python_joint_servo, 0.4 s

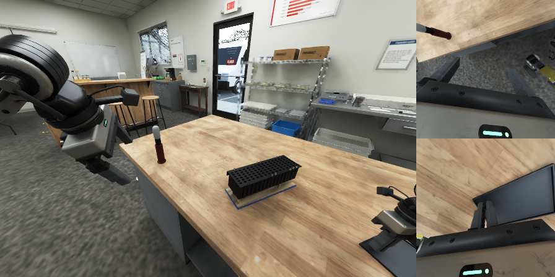R joints 79 65 -94 79 -82 76 -4, 458 -400 24, -5 16 -99, 27 -95 -17, 6. L joints 96 77 -59 135 -84 102 -2, 347 281 289, 42 0 -91, -78 -51 -36, 108. Torso joints 337. Base. Camera 129 22 480, 87 22 -45, 24 -97 0
right.servo_j([1.376, 1.133, -1.634, 1.378, -1.440, 1.327, -0.065])
right.gripper.move(0.006)
left.servo_j([1.683, 1.335, -1.026, 2.348, -1.459, 1.784, -0.027])
left.gripper.move(0.108)
torso.move(0.337)
base.move(0.000, 0.000, 0.000)

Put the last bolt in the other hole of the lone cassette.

right.servo_j([1.361, 1.130, -1.636, 1.362, -1.439, 1.313, -0.080])
right.gripper.move(0.000)
